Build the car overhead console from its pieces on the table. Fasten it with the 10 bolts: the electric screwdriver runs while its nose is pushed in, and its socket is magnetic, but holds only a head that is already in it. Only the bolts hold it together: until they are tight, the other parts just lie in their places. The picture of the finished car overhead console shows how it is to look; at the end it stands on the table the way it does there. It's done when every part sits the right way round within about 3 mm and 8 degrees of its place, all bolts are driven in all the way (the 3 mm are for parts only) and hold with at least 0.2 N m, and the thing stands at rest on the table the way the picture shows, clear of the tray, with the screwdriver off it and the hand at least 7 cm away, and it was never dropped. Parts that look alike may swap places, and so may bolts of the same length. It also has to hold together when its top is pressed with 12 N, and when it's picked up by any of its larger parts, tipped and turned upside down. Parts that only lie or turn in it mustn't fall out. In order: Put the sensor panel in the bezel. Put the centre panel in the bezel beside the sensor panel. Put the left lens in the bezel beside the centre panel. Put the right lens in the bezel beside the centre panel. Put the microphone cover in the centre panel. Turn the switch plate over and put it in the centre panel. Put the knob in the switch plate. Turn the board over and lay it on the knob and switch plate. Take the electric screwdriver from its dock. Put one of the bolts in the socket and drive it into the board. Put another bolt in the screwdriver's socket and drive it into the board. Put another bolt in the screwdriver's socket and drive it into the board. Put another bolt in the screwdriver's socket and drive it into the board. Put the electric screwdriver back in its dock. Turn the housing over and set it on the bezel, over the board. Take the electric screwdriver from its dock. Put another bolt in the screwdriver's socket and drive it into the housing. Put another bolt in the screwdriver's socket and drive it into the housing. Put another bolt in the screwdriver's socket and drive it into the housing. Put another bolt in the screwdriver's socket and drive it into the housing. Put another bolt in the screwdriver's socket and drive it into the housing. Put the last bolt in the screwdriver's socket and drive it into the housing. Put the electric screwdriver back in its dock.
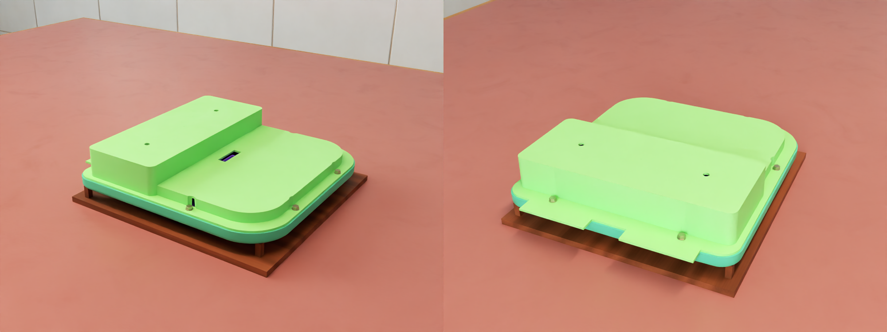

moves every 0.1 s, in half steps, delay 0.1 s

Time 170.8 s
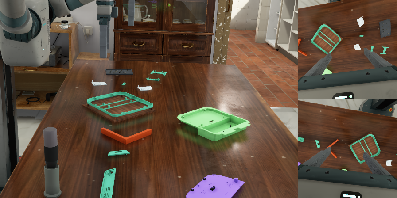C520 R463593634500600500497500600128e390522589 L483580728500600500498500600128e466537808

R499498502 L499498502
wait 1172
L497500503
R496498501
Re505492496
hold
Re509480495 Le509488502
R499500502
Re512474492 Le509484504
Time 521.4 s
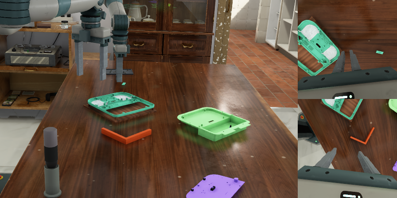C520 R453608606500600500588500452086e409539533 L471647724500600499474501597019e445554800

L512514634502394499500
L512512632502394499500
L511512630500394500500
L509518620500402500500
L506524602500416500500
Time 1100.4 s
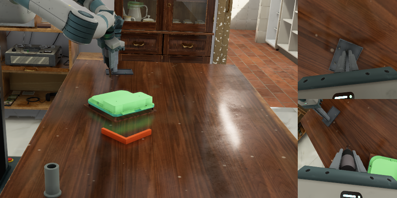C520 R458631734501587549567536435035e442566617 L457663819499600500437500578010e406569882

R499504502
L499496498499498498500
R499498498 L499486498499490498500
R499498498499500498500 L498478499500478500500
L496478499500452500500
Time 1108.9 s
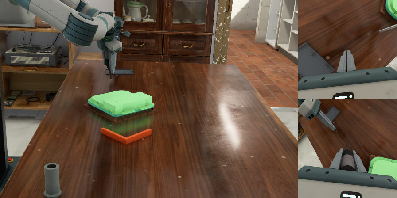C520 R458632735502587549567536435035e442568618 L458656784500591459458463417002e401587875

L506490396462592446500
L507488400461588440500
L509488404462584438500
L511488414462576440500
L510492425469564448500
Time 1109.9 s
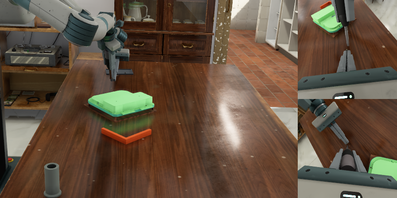C520 R458632735502587549567536435035e442568618 L461655751495568427400499505002e406598862

L497502497499500498500
hold
hold
hold
hold
hold
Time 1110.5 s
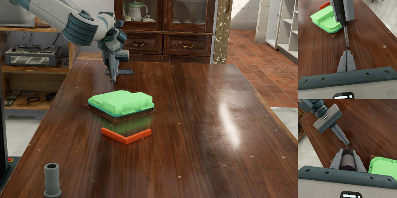C520 R458632735502587549567536435035e442568618 L461656750496568426400500506002e406599861

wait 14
L497498497
L492496494
L489494489
L486492487
L489492489
L493488491
L496490495
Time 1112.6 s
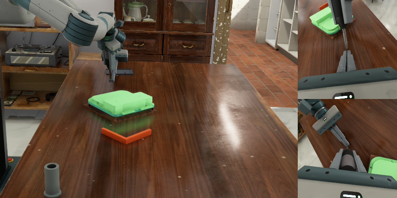C520 R458632735502587549567536435035e442568618 L459655748496568426400500506002e406599861

L497492497
L497496497
L499496498
L500496500
L499494502
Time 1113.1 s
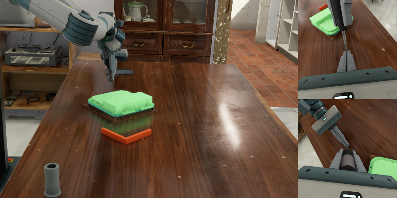C520 R458632735502587549567536435035e442568618 L459654747496568427400500506002e406599861

L495494504
L494496500
L495498497
L501498498
L502496499
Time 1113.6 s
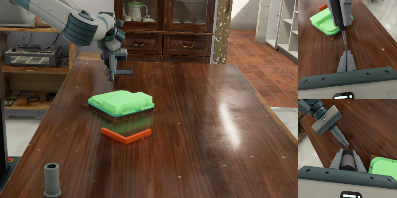C520 R458632735501587550567536435035e442568618 L459654748496568427400500505002e406599861

L499496502
R498498501499508504500
R496498499500526515500 L496496501
R498498499501544525500 L498496499
R498500499500554529500e495514504
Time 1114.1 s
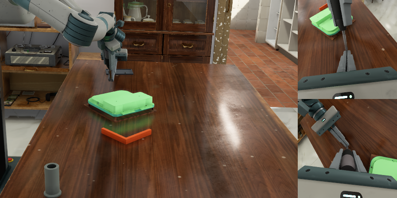C520 R458632735501587550563538432035e442569618 L459654748496568427400500506002e406599861

R498500499501556533500
R498498499501556533500
R498498499501558533500
R498498501501558533500
R498498501499558534500
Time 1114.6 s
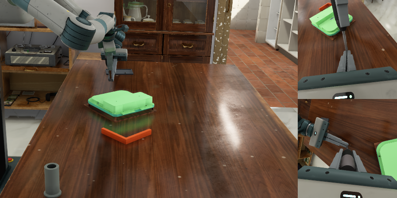C520 R458632735501586551522549416035e439573618 L459654747496568426400500506002e406599861

R498498501501558533500e498514507
R498498501501556533500
R499498498501556533500 L498498501
R498496501501544525500
R498496501498518509500 L498498499
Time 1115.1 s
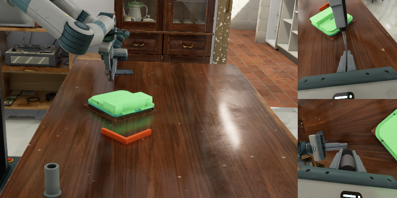C520 R458632735501586551475549417035e438576618 L459654747496568426400500506002e406599861

R498496501497496497500
L498496499
hold
R498498499
hold
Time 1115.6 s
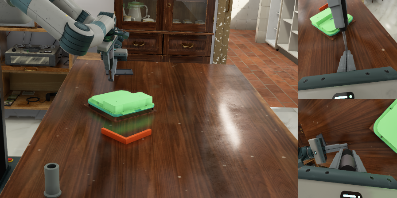C520 R458632735501587550469548418035e438577619 L459654747496568426400500506001e406599861

hold
hold
hold
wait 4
L498498499500500500514
L498498499500500500507
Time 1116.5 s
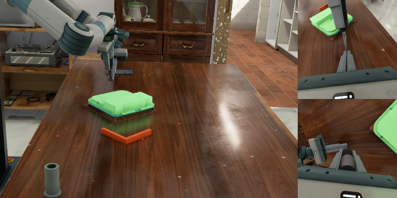C520 R458632735501586550469548418035e438577619 L459654747496568426400500506001e406599861

hold
L498500501
hold
L499502502
L501504502
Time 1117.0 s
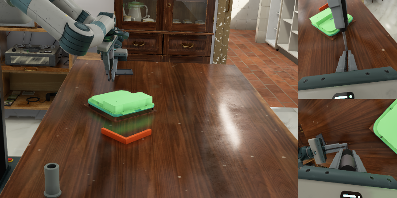C520 R458632735501587550469548418035e438577619 L459654747496568426400500506007e406599861

L499508504
L500510506
L498512507
L498512507
L497508505
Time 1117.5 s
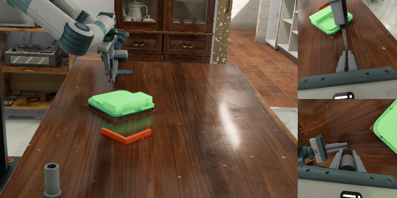C520 R458632735501587550469548418035e438577619 L459656748496568426400500506007e406599861

hold
hold
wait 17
R498488494 L498494507
R498470484 L500486523502500499500
R502450464498500499500 L499482550511496501505
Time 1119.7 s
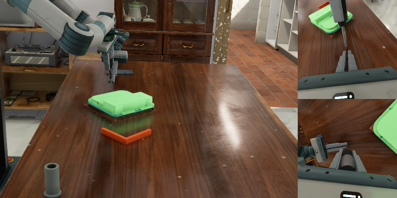C520 R458632735501587550469548418035e438577619 L459656749496568426400500506007e405600861

R508436438494500500500 L497486586526490505500
R515430413488500501500e492428448 L491494617542484509503
R520430395484498502500 L490498634551480511500
R526436385480498503500 L489500638555478510500
R528448378480500502500 L491500638557478509500e508440537
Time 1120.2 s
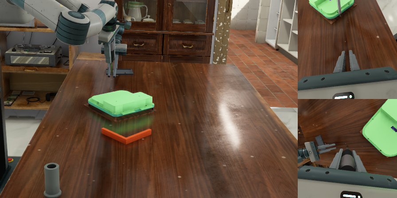C520 R461619720501590544469542415035e437566610 L458655769498582443400495496015e404591870

R529460374478500502500 L493500637558476509500
R528474370478500502500 L492500635558476507500
R529482367476500503500 L490498634557476505500
R529486367476500503500e466458460 L488496634555476503500
R530486369476500503500 L490498619547480504500
